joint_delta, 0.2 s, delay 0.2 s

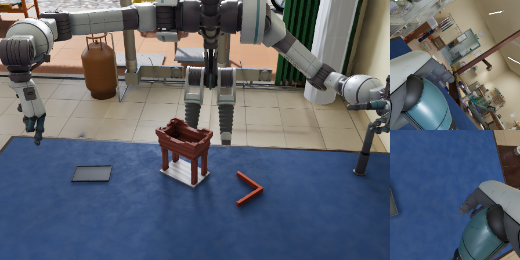R joints 124 60 -87 72 88 -86 -34, 787 -568 1080, -22 -43 -87, 67 58 -46, 85, tips 21 -14 152, 21 130 153, 9 54 93. L joints 9 44 40 98 129 -54 18, 573 584 1039, 37 -93 1, -93 -37 -2, 119, tips 21 14 152, 30 -130 154, 6 -130 155. Torso joints 431. Base. Camera 1868 71 1803, -83 -7 -55, -8 100 0

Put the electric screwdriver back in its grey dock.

R500500500500500500500499t500501500i500500500m500500500 L497516516513500505529500t500500500i500501500m500500500 B500500500
